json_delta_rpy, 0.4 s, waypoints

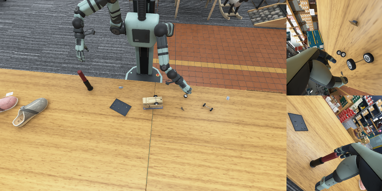R 432 -360 286, 0 0 -100, 100 0 0, 81, tips 13 -10 103, 18 89 104, 3 89 105, -11 90 102. L 524 408 108, -35 61 -71, -87 -50 0, 29, tips 13 -10 105, 12 -68 105, 5 -37 62, -8 -34 56. Base. Camera 1100 144 983, -48 -7 -87, -12 99 -1

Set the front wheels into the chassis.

{"right": {"position": {"x": 0.1, "y": -0.1, "z": -0.1}}, "left": {"position": {"x": 0.1, "y": 2.6, "z": -38.1}, "rotation": {"roll": 0.7, "pitch": 0.2, "yaw": 0.0}, "thumb": {"thumb_x": 0.1, "thumb_y": 0.4, "thumb_z": 0.0}, "index": {"index_x": 0.1, "index_y": -0.8, "index_z": -0.4}, "middle": {"middle_x": 0.0, "middle_y": -0.1, "middle_z": -0.1}, "ring": {"ring_x": 0.0, "ring_y": 0.0, "ring_z": 0.3}}, "base": {"forward": 0.0, "left": 0.2, "turn_left": 0.0}}
